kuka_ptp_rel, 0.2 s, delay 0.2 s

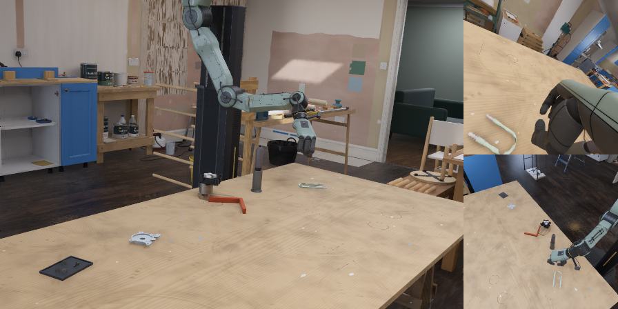R joints -103 24 75 -31 -78 56, 24 634 143, 1 0 -100, 67 74 1, 4, tips 22 40 128, 24 73 130, 8 52 90, -14 48 80. Torso joints 755. Base. Camera 1906 1705 615, -77 -60 -22, -63 77 7

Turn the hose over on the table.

PTP_REL {A1 -0.01, A2 0.02, A3 -0.07, A4 -0.04, A5 0.02, A6 0.02}
GRIP(4.1)
SET_base({forward -26.3, left 0.0, turn_left 0.07})
